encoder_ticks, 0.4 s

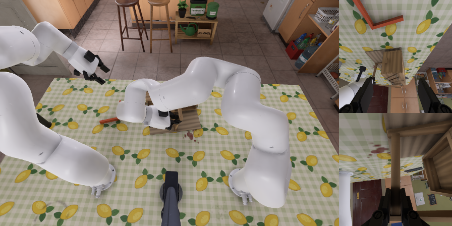R joints 60 31 12 100 -33 102 -13, 310 -10 140, 22 -80 -56, 98 16 14, 16. L joints 20 -4 -40 120 31 78 61, 479 353 256, 0 -57 -82, 100 0 0, 75. Camera -89 3 796, 55 2 -83, 4 -100 0
2731,2398,2182,3181,1677,3206,1897,16,2280,2000,1597,3411,2400,2936,2737,75

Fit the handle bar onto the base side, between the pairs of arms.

2749,2452,2176,3117,1669,3264,1883,0,2280,2000,1597,3411,2400,2936,2737,75
